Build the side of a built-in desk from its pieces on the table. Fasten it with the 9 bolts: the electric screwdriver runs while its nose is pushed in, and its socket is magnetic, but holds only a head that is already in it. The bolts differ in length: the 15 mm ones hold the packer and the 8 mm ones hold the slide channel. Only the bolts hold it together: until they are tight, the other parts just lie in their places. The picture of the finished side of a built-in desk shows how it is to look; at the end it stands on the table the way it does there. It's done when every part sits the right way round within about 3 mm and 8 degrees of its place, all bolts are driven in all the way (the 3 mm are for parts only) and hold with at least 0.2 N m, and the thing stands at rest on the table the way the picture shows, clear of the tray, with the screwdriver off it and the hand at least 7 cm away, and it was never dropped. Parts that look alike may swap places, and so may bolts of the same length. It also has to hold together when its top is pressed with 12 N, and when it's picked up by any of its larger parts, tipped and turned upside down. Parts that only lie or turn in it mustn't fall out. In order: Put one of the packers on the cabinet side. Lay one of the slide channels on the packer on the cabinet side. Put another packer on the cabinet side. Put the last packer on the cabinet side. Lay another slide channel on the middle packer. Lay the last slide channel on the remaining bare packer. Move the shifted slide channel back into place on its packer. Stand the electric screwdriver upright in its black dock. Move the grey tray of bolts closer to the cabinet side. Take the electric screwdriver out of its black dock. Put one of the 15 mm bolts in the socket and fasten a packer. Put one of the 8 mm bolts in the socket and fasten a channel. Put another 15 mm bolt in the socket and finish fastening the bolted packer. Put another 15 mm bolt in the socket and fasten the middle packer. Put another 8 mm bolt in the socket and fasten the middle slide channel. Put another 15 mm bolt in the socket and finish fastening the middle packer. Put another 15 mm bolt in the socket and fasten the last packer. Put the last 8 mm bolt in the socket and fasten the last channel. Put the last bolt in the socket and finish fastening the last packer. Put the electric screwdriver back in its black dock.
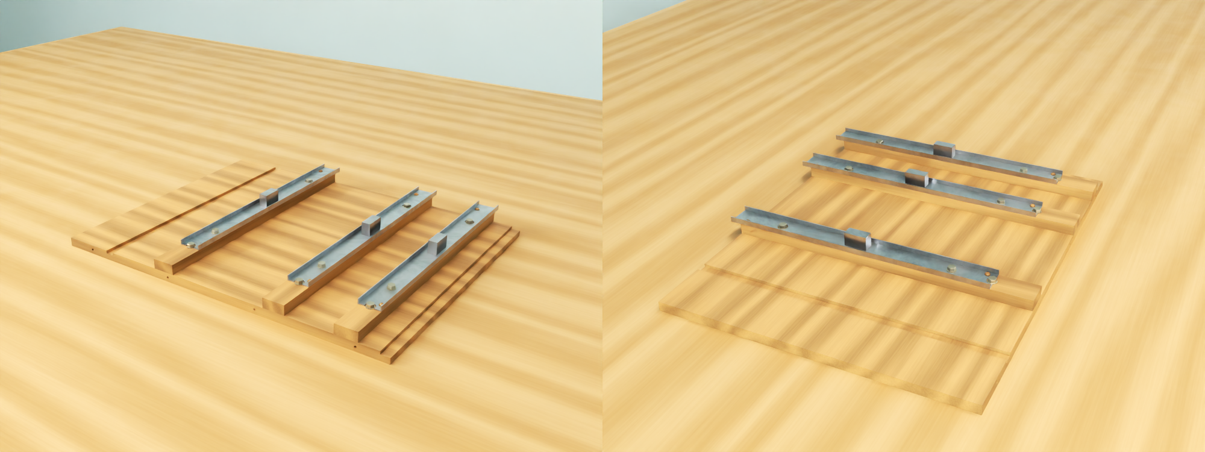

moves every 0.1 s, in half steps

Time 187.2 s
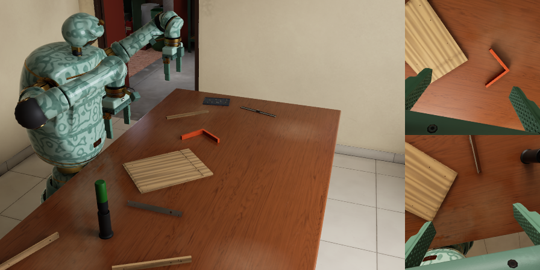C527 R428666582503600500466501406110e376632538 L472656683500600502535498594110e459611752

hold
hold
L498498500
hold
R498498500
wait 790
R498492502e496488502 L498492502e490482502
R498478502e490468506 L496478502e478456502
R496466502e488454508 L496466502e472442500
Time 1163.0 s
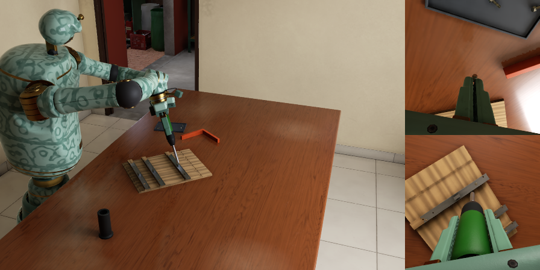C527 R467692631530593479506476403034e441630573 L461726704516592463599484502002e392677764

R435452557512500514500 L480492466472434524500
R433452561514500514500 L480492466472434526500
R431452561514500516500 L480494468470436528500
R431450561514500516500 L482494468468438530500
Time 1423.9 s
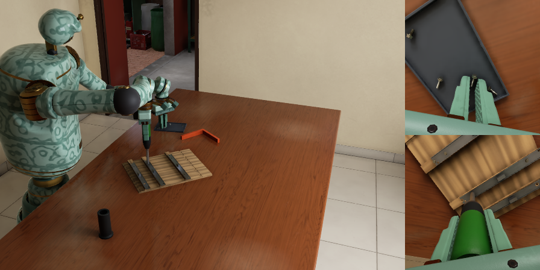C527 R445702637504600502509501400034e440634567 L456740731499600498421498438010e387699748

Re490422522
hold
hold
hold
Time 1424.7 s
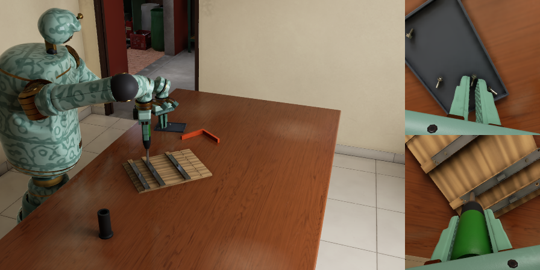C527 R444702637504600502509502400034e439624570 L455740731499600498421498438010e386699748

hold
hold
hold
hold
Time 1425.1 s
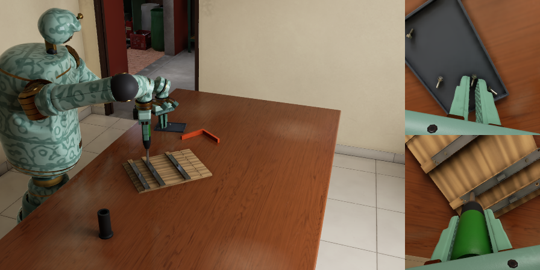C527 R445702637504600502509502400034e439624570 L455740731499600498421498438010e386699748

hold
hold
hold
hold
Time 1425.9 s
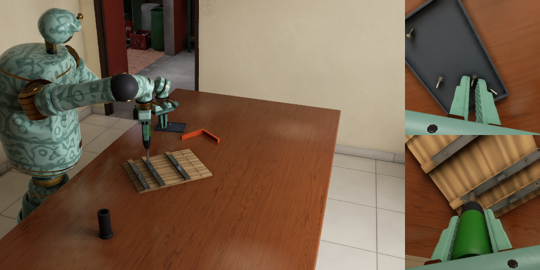C527 R445702637504600502509502400034e439624570 L455740731499600498421498438010e386699748

hold
hold
hold
hold
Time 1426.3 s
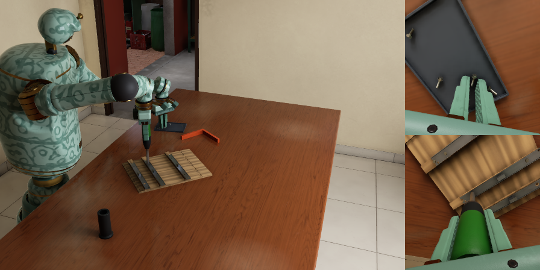C527 R445702637504600502509502400034e439624570 L455740731499600498421498438010e386699748

hold
hold
hold
hold
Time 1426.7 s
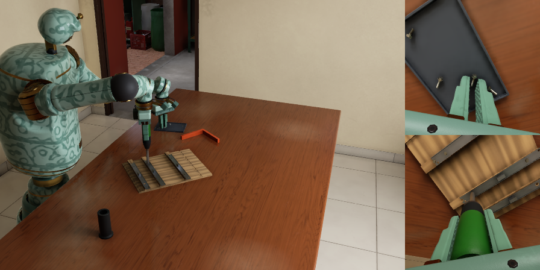C527 R445702637504600502509502400034e439624570 L455740731499600498421498438010e386699748

hold
hold
hold
hold
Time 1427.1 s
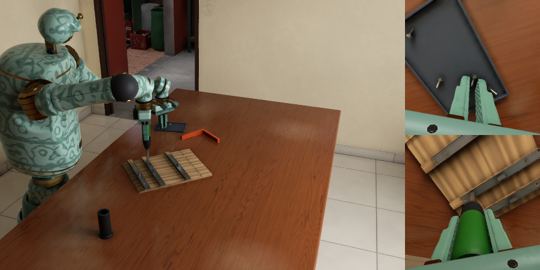C527 R445702637504600502509502400034e439624570 L455740731499600498421498438010e386699748

hold
hold
hold
hold
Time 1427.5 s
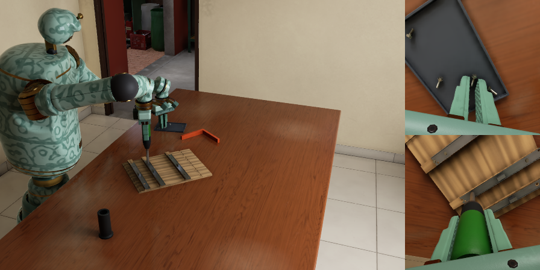C527 R445702637504600502509502400034e439624570 L455740731499600498421498438010e386699748

hold
R500504500 L500500500500500500490
R500500500
R500496500
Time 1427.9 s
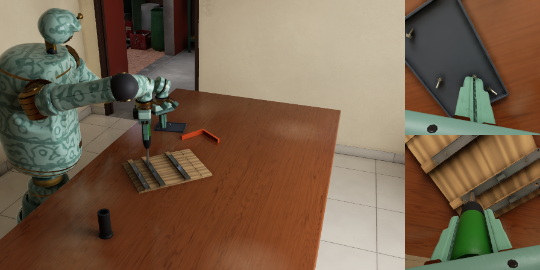C527 R445701637504600502509502400034e439623570 L455740731499600498421498438001e386699748

R498498504496500496500
R494500510490500494500 L500496500
R494500516484500492500 L500480500
R492502520482500492500 L500462498500496500500
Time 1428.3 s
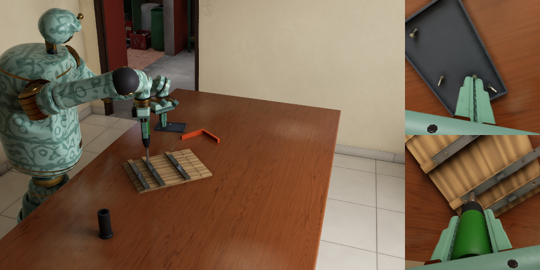C527 R443701640507600493508493401034e439621576 L456738731499600498422498438001e387698749

R490502522480500490500 L498448486494476500500
R490504524480500488500 L494446478488454500500
R490504524478500490500 L492464472484438502500
R490506524478498490500 L492484468480430504500
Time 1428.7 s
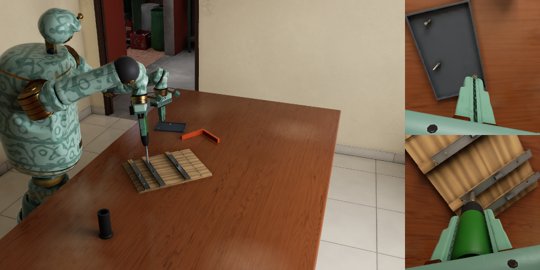C527 R441702645514596477507476403034e438617593 L455729726501599489448491415001e388692754

R490506522480498490500 L491494464480426506500e490502510
R490506518484498490500 L491494464480424508500
R492504514488500492500 L490496466478426510500
R496496510492500496500 L490496466478426514500
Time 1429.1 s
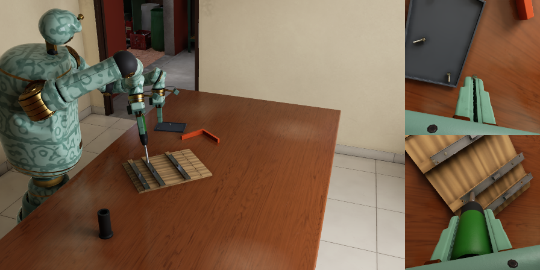C527 R439703649520592465506464407034e435616607 L453728719505597475502475403002e386692757

R496472508 L490496466478426516500e488504504
R496448508504500500500 L490494466478428518500
R492428514514500504500 L490494466478430520500
R488418522524500510500 L490494468478430524500
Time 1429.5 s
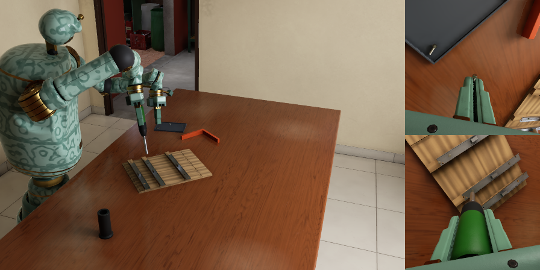C527 R438691651518594472507470405034e433610605 L452727711508593463554465424002e383692758

R486414530530500514500 L490496466476430526500e486508502
R486414532534500514500 L491496464476432528500
R488422530532500512500 L491494464476434530500
R488436524526500512500 L490494466476434532500
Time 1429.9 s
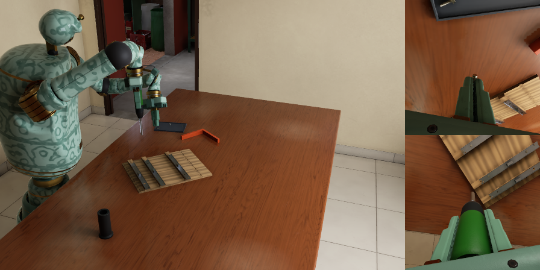C527 R436675657508599494509494401034e432604593 L450726704510587452590471467002e380693759

R490454518518500508500 L490494468476436534500e484508500
R494468512512500504500 L490494468475436538500
R496484506506500502500 L490494466473438540500
R498494502 L490494466473440540500
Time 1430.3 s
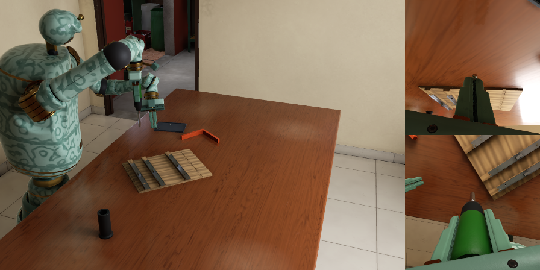C527 R435669660505600502509501400034e432603589 L448725696512580441599497516002e377694759

L490494468473442542500
L492492468473442546500e486508496
L490492468473444548500
L490492466471446548500
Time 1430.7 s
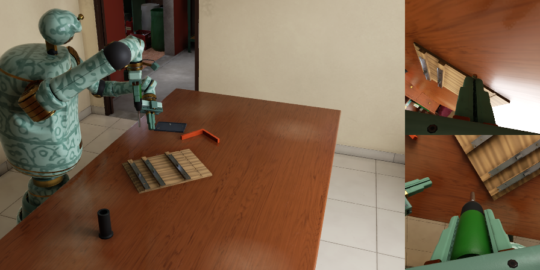C527 R435669660505600502509501400034e432603589 L446723689513572432578535552002e374695759

L490494468471448550500
L490492468471452552500
L490492468471454554500
L488492468471454556500e486512494
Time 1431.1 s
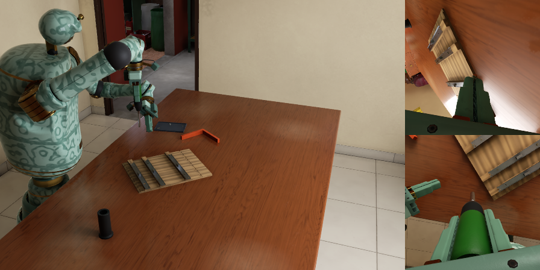C527 R435670660505600502509501400034e432603589 L444722682513562422535570562002e372696759

L490492468471456558500
L490492468471458558500
L490492468471460560500
L490492468469462560500
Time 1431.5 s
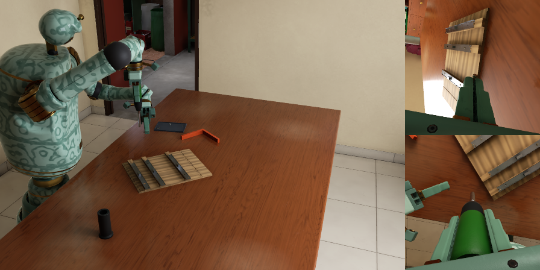C527 R435669660505600502509501400034e432604589 L442719675514550415482586548002e370698758

L488494468469466562500
L488494470469468564500
L490492470469470564500e490510490
L490492468469472566500
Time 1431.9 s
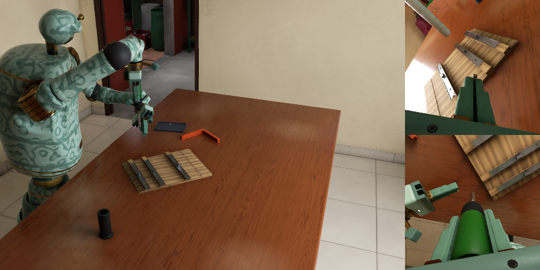C527 R435669660505600502509501400034e432603589 L440717667514536408434573519002e368700757

L490492468469476566500
L490492470469478566500
L490492472471480566500
L490492472473484562500
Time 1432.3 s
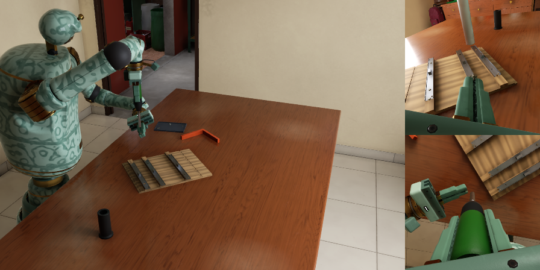C527 R435670660505600502509501400034e432603589 L438715661514522404406533494002e367701755

L492492476475488552500
L494494482479490544500e496510490
L494496486486494532500
L496496490492496520500
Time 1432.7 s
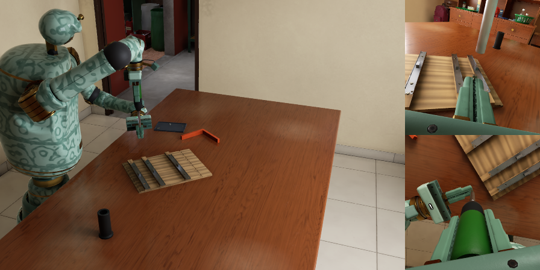C527 R435670660505600502509501400034e432604589 L437714657515514402401503485002e366703754

L498498494496498510500
hold
hold
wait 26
R498500500
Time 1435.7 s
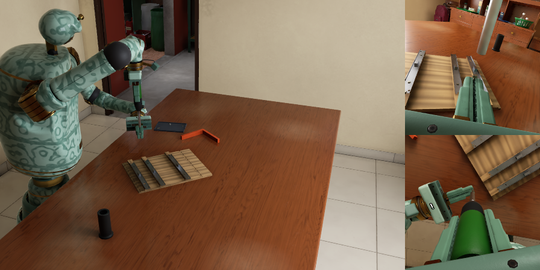C527 R435670660505600502509501400034e432604589 L437714657515513402401501485002e367703753

R498506500
R498514498
R498518498
R500516498
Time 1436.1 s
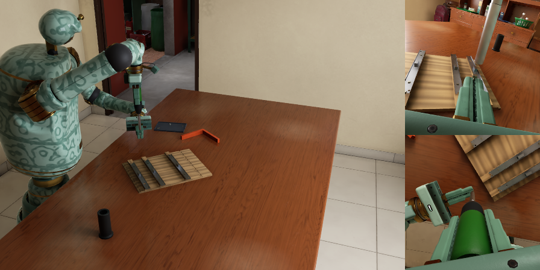C527 R435673659505600502509501400034e433605589 L437714657515513402401501485002e367703753

R500512500
R498510500
R498508500
R500506498 L498498500
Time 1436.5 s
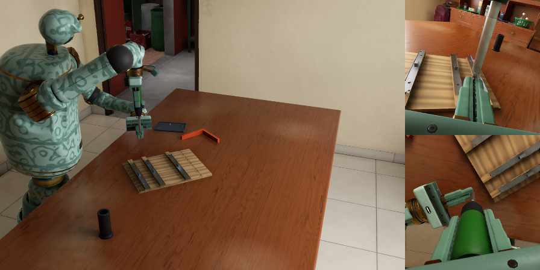C527 R435676660505600502509501400034e434607590 L437714657515513402401501485002e367703753

R500506498
hold
R498500500 L500498500
R498502500
